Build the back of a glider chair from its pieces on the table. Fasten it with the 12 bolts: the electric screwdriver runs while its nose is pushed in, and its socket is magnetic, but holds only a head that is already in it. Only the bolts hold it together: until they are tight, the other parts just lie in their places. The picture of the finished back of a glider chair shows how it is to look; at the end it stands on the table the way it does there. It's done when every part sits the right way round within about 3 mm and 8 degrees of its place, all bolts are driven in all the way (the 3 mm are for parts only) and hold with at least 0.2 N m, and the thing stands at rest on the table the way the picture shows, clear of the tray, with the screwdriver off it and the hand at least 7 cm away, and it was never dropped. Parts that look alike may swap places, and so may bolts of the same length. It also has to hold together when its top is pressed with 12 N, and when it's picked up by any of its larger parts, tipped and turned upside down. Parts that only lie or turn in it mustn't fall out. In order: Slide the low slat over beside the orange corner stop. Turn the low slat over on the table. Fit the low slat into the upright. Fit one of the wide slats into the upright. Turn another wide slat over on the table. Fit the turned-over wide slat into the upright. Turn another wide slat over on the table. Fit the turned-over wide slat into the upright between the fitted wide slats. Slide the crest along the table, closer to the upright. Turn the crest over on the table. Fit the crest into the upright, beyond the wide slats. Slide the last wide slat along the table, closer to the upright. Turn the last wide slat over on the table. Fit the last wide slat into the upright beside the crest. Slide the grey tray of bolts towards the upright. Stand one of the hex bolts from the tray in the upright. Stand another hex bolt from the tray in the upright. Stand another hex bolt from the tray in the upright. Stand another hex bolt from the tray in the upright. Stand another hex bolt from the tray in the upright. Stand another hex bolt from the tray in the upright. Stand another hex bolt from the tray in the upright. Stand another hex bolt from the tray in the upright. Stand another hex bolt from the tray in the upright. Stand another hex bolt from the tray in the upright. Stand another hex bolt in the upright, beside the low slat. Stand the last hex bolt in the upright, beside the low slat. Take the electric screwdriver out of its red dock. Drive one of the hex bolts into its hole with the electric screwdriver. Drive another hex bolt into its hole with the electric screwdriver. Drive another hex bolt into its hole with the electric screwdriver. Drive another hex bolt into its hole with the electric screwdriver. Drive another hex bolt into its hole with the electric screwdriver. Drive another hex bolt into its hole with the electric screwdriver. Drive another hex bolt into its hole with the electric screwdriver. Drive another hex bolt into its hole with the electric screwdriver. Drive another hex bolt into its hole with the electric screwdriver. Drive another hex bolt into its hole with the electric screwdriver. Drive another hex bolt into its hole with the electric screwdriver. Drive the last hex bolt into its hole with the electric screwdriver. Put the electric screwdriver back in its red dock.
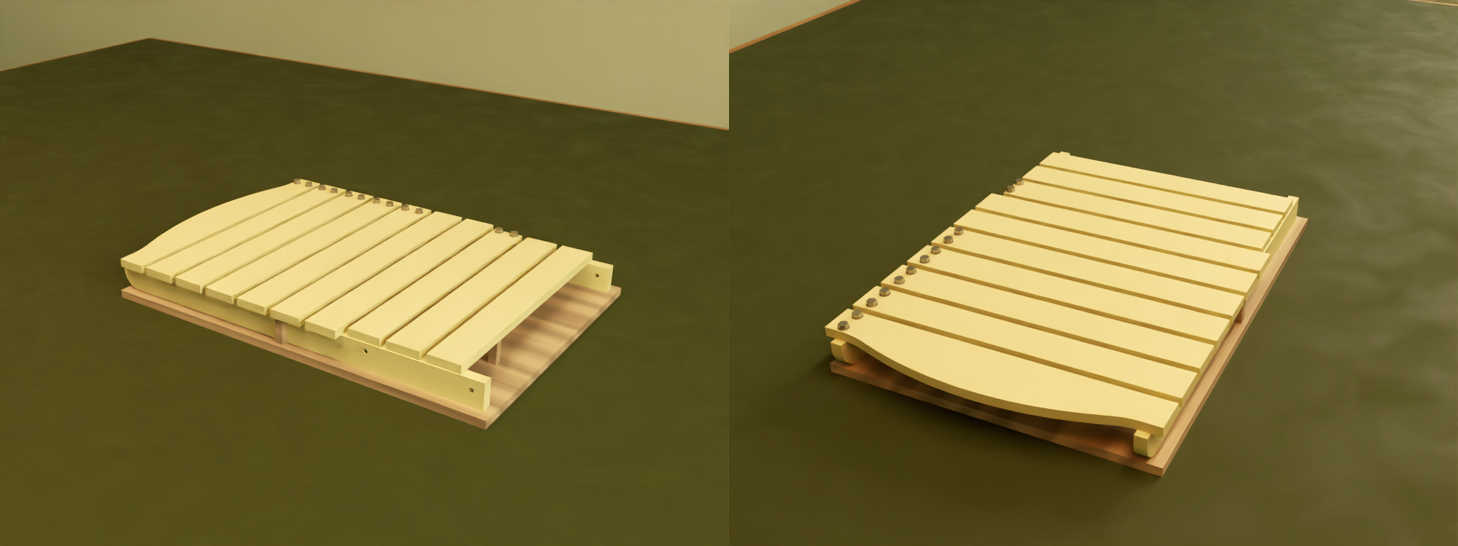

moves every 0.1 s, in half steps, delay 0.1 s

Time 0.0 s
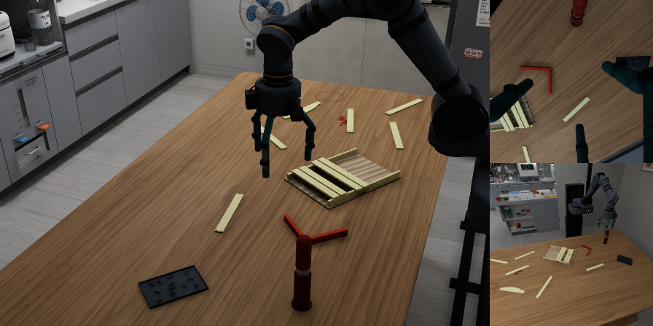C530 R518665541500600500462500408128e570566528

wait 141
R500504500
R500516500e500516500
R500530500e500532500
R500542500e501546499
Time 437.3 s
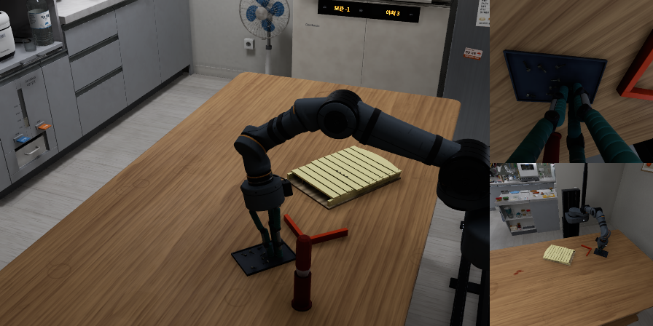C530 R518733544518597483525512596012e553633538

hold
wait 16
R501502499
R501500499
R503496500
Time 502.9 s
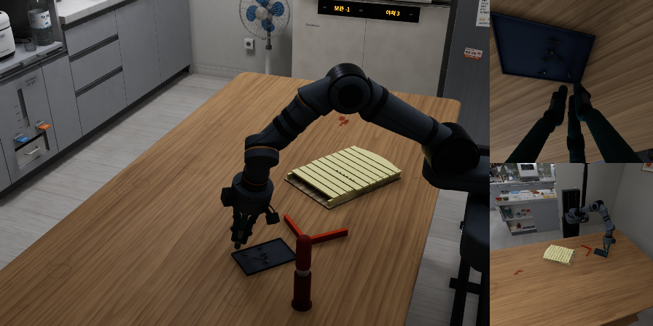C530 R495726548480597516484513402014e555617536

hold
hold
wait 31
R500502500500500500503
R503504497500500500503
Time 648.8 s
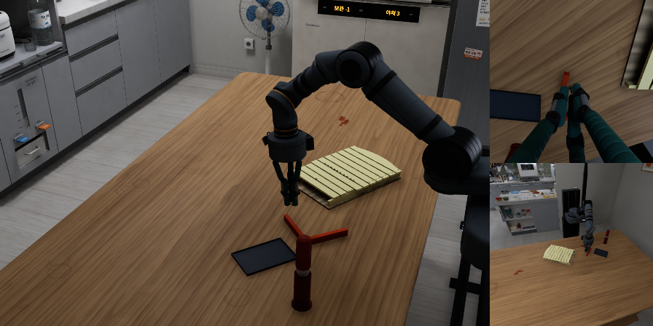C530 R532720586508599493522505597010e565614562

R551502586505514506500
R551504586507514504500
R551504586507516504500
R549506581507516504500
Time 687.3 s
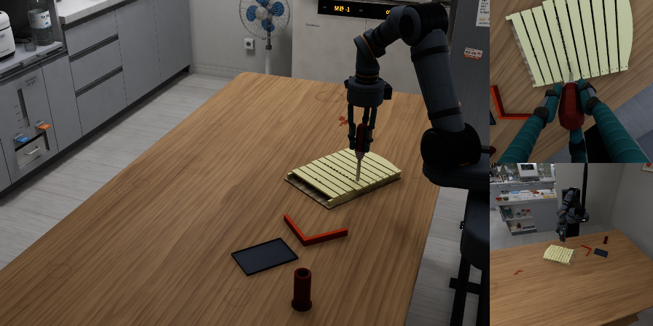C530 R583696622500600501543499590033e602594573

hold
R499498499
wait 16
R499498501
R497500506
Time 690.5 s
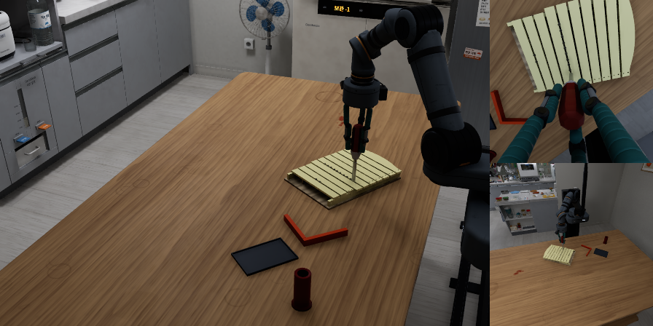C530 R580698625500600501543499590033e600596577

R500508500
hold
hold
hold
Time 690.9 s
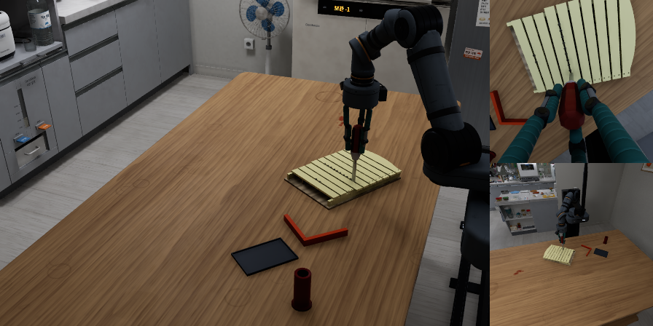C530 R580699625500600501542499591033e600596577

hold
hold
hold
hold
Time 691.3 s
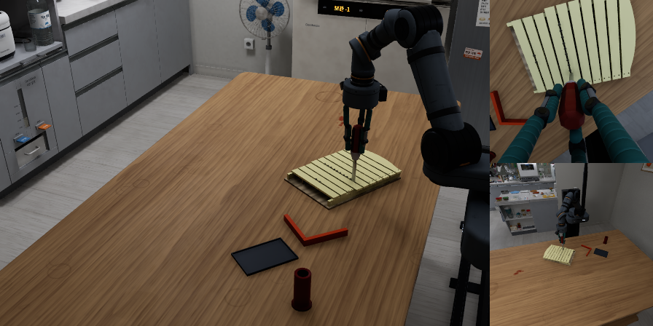C530 R580699625500600501542499591033e600596577

hold
hold
R501502499
R501500499
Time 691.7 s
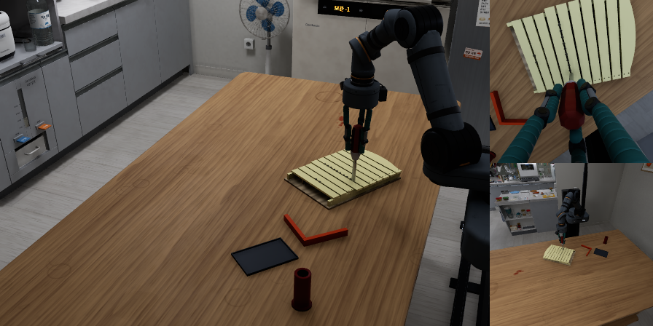C530 R580699625500600501542499591033e600596577

R501494499
R500488497
R499478499
R500474497
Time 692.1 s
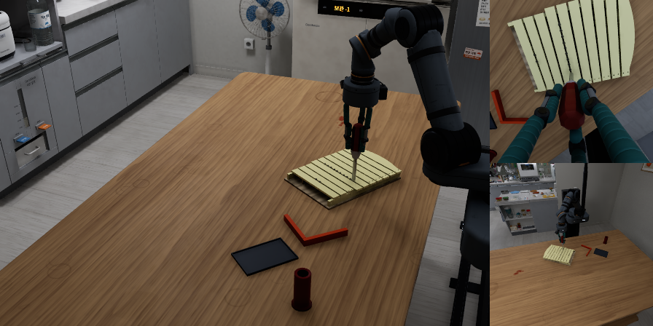C530 R580697625500600501543499590033e600596576

R497474491
R492480483
R483488467
R479494454
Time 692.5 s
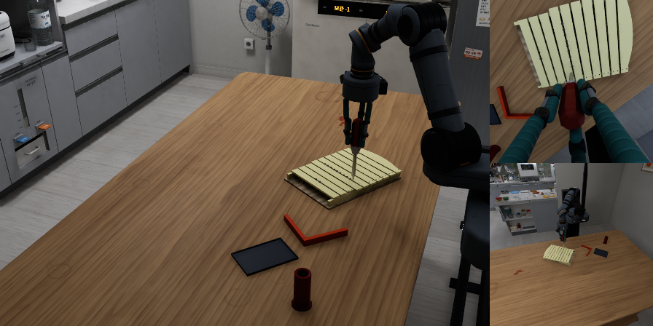C530 R579692622500600501543499590033e601594573

R480500456
R484504463
R489506477499500499500
R496504490
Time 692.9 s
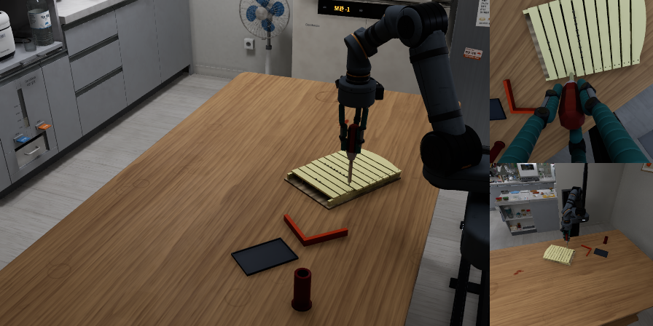C530 R575693614500600501543499590033e599592567

hold
hold
hold
hold
hold
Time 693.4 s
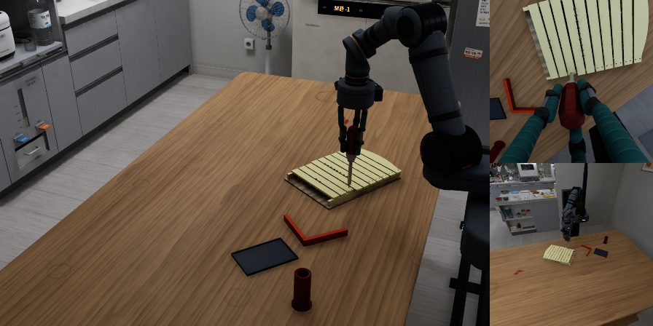C530 R574694613501600501543499590033e599592566

hold
hold
hold
hold
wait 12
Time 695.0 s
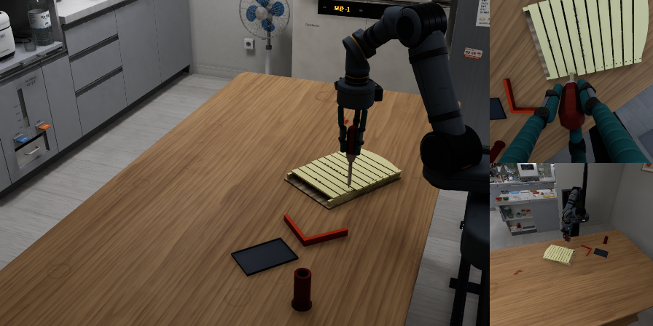C530 R574694613501600501543499590033e599592566

R499498499
R497500497
R497500494
R499500493
R500500494
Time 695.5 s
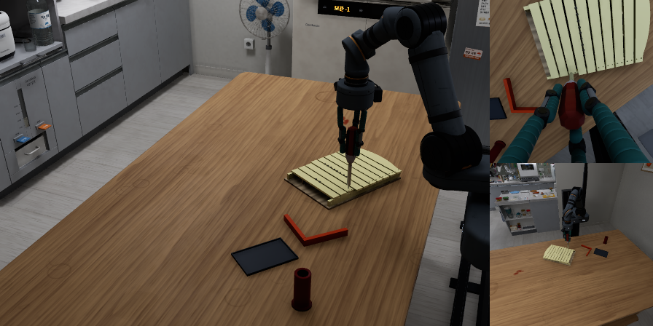C530 R574694612501600501542499591033e598592566

R502502496
R501504499
R500504500
R500504500
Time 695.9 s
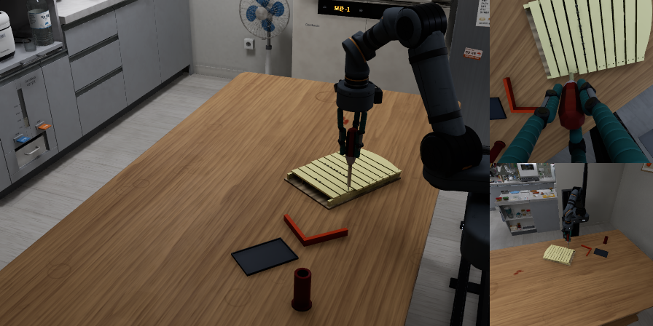C530 R574695612501600501543499590033e598592565

R500504500
R501504501
R503506500
hold
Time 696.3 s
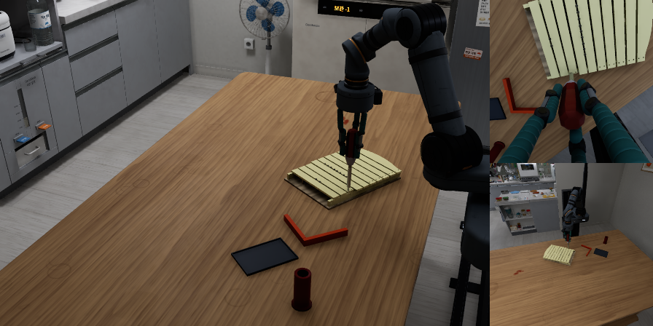C530 R574695612501600501543499591033e598593566

R500500500
hold
hold
hold
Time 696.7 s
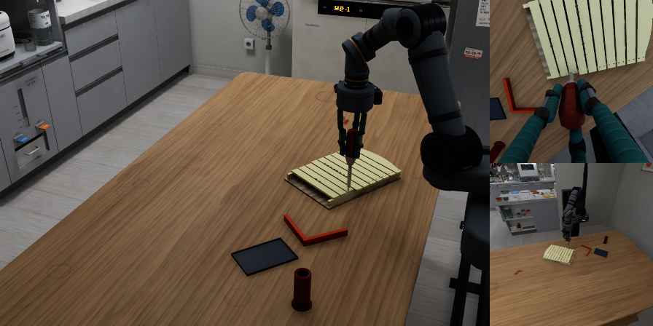C530 R574695612501600501543499590033e598593566

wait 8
R501504499
hold
R501506499
R503506500
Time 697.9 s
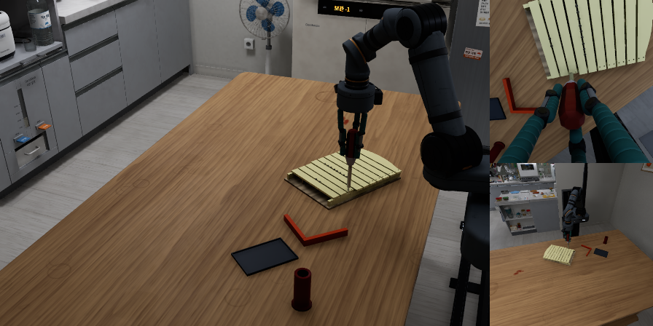C530 R574695611500600501543499590033e598593566

R503508500
R503508500
R500500500500500500500
hold
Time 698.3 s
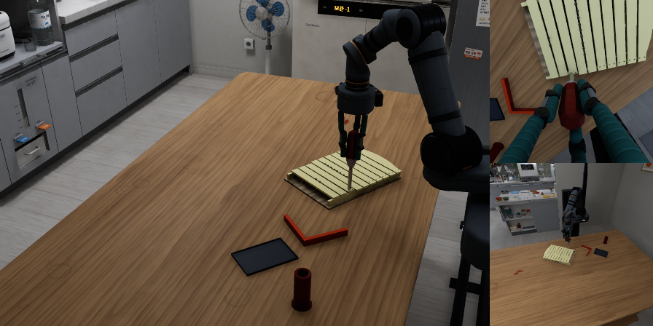C530 R575697612501600501543499590033e598593566

hold
hold
hold
hold
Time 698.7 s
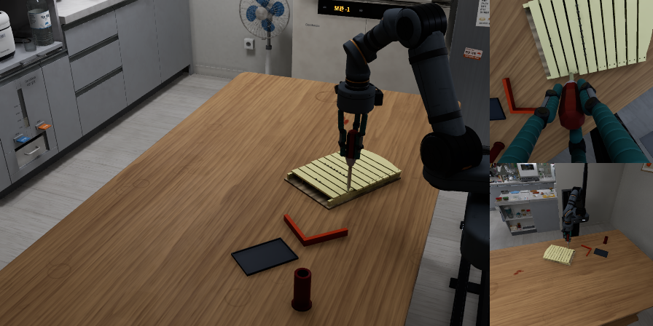C530 R574696611500600501542499591033e598593566

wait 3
R501498499
hold
R503498500
R503500500499500499500
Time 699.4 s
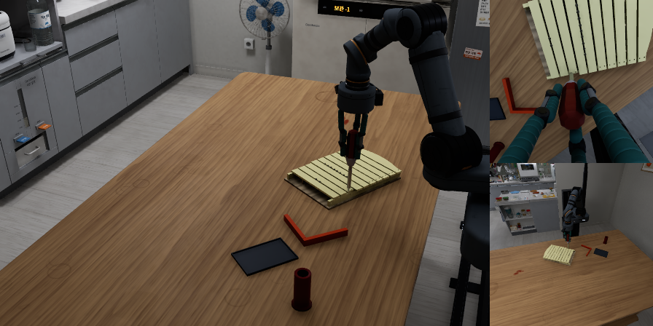C530 R574696611500600501542499591033e598592565

hold
R500500500
R500502500
hold
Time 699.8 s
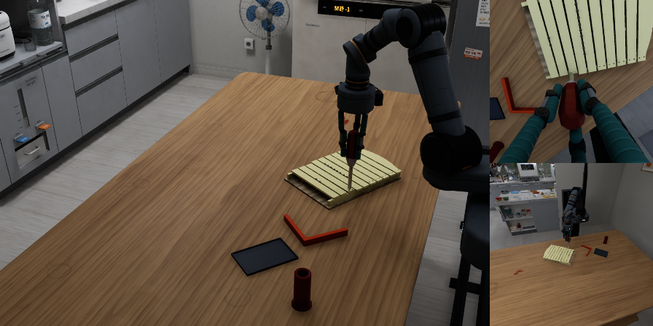C530 R575696611501600500542499591033e598593566

R500502500
R500502500
R501502499
R501502499
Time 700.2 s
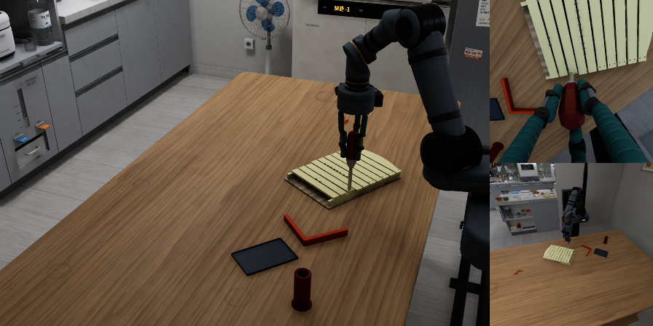C530 R575697611501600500543499591033e598593566

hold
R500504500
hold
R500500500500500500500
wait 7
R500504500
R499508501
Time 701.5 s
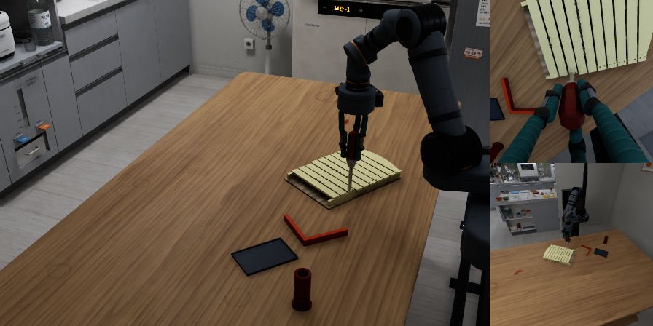C530 R575697611500600500543499591032e598593566

R499512501
R499512501
R500510500
R500510500
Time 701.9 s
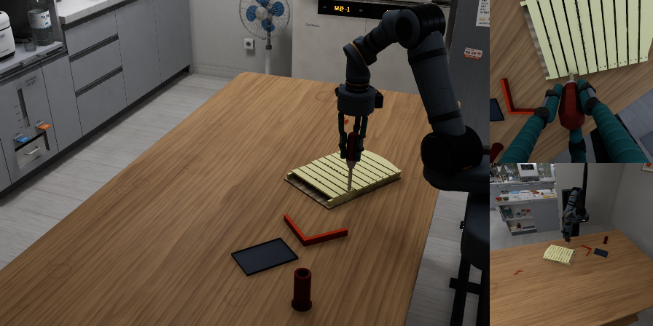C530 R575698612500600500543500590032e598593567

R499512499
R497514500500500500500
hold
hold
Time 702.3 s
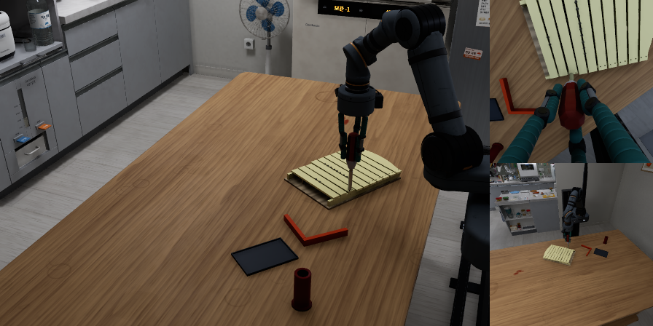C530 R575698611500600500543500590032e598593567

R500516503
hold
hold
hold
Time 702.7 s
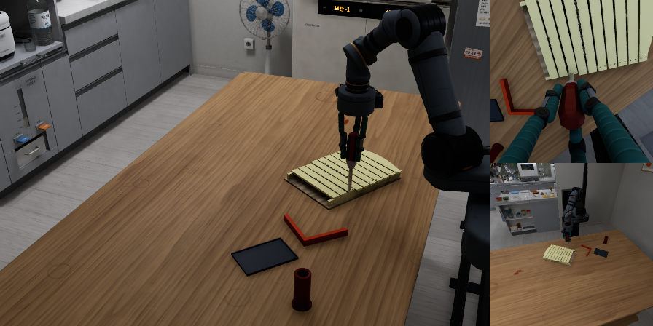C530 R575698611500600501543499590032e598593567

R499514501
hold
hold
R501516501
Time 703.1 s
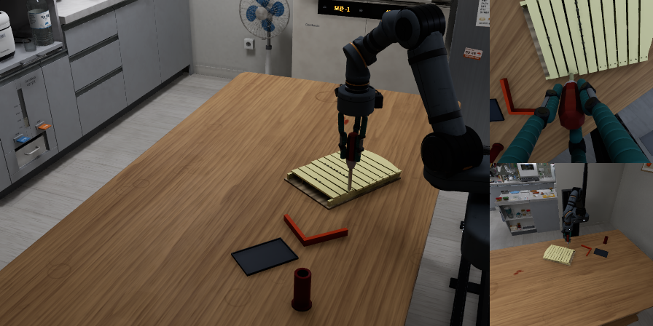C530 R574698611500600500543500590032e598593567

hold
R500514500
hold
hold
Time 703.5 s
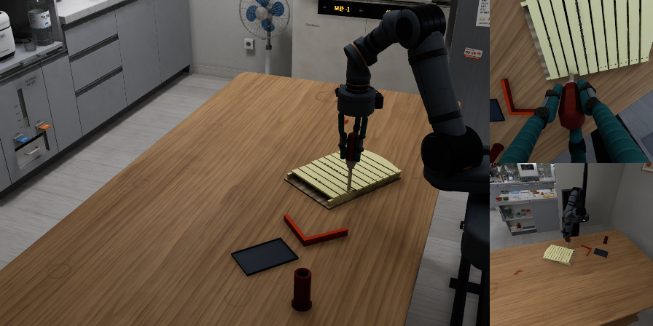C530 R574698611500600501543500590032e598593567

hold
hold
hold
hold
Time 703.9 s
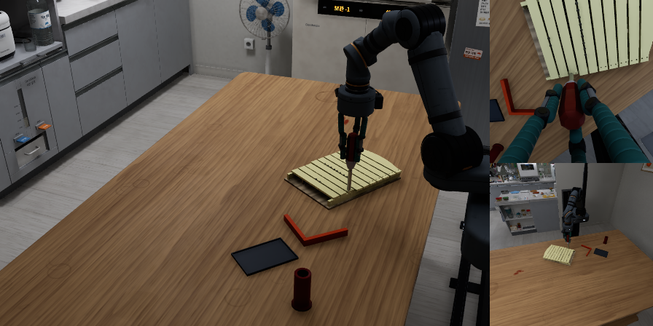C530 R574698611500600501543499590032e598593567

hold
hold
R501514501
hold
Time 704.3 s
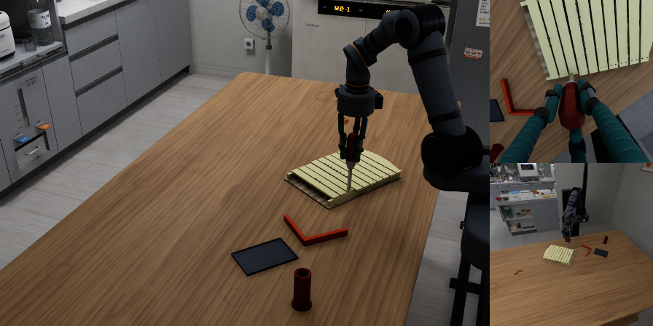C530 R574698611500600501543499590032e598593567

R501516501
hold
hold
hold
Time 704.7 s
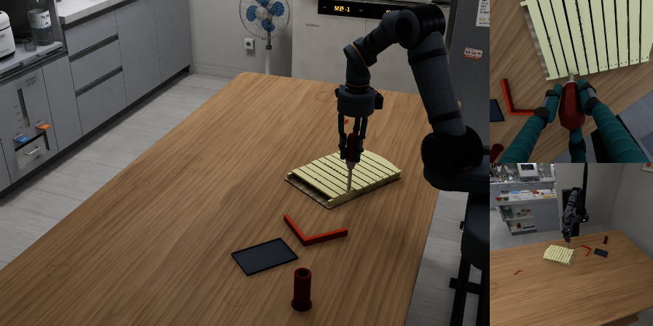C530 R574699611500600501543500590032e598594567

hold
hold
hold
R501516501
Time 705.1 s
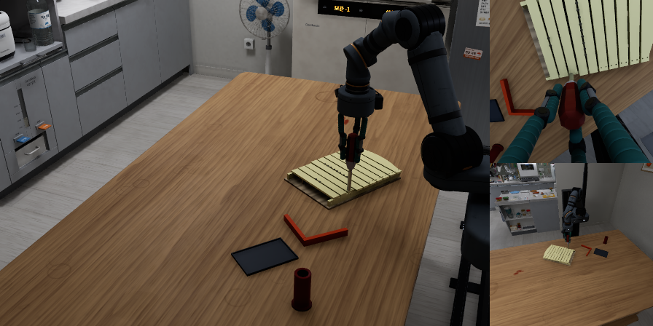C530 R574699611500600501543500590032e598594567

hold
hold
hold
hold
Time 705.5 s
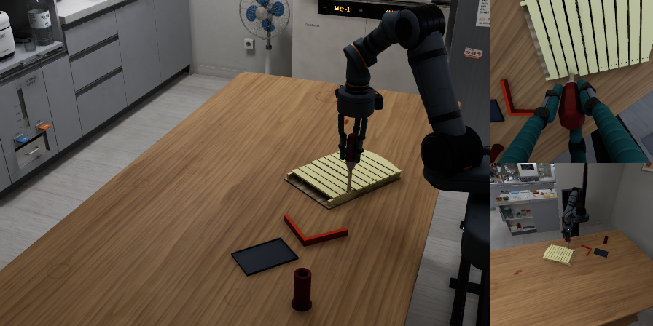C530 R574699611500600501543500590032e598594567

hold
hold
R501516501
hold
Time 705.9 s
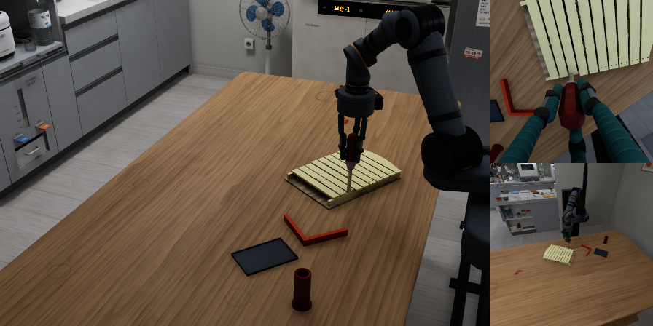C530 R574699611500600501543500590032e598594567

hold
hold
hold
hold
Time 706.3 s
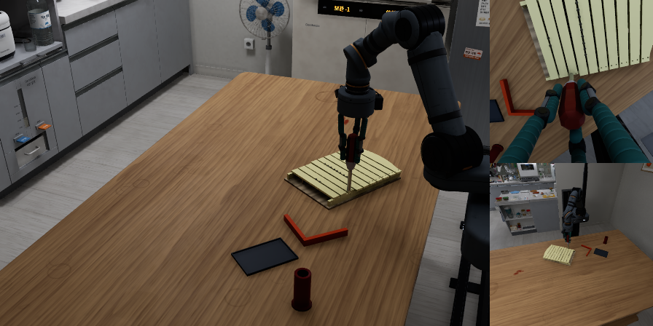C530 R574699611500600501543500590032e598594567

hold
R501516501
hold
hold
